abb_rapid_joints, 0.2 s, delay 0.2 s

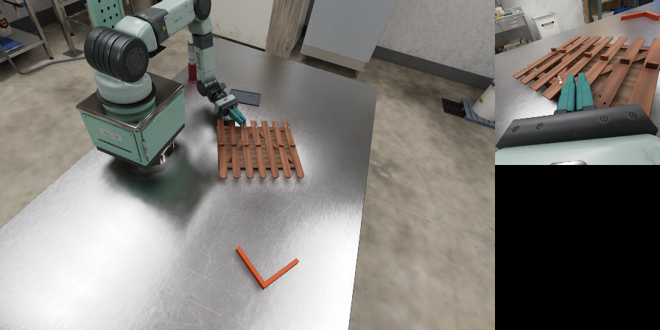R joints -88 79 -9 103 -69 70 -1, 267 270 45, 90 -40 -20, -41 -91 0, 6. Camera 527 -560 773, -16 64 -75, 92 37 12
MoveAbsJ [-88.0,79.4,-8.6,102.7,-69.4,70.1,-0.9], vmax, fine, tool0;
g_MoveTo 6.1;

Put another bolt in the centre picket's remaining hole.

MoveAbsJ [-88.0,79.7,-8.6,102.8,-70.0,69.5,-0.8], vmax, fine, tool0;
g_MoveTo 0.0;
